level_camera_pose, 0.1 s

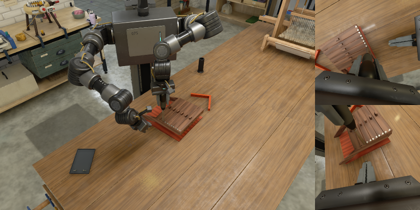R -70 880 845, 41 77 49, 61 16 -77, 2. L 7 795 917, 1 100 0, -98 1 -17, 35. Base. Camera 1008, -2 66 75, 100 3 0
R482720461541577549561516423002 L502699479501600500402501483035 B500500500

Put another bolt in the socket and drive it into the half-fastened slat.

R497718464547569555569510428000 L502700479500600500402500483025
